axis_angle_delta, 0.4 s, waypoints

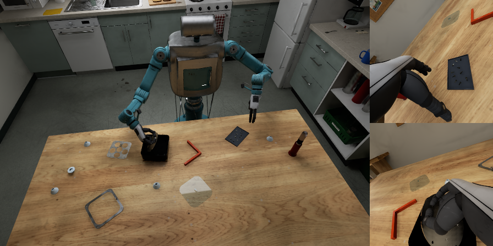R 577 -322 895, 2 86 -51, 97 -13 -19, 3, tips 17 35 107, 18 59 107, 6 45 63. L 480 290 902, 0 0 -100, -97 26 0, 96, tips 15 12 123, 21 -106 124, 4 -106 125. Base. Camera 1377 -231 1902, -66 7 -75, 13 99 -3

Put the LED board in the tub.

right position: 0.6 3.1 -4.8; rotation: -0.98 0.18 0.00 23.3; gripper: 0.0; thumb: 0.2 0.9 -0.5; index: 0.2 -0.8 -0.5; middle: 0.0 0.0 0.1
left position: 0.0 0.0 0.0
base: 0.0 0.0 0.0
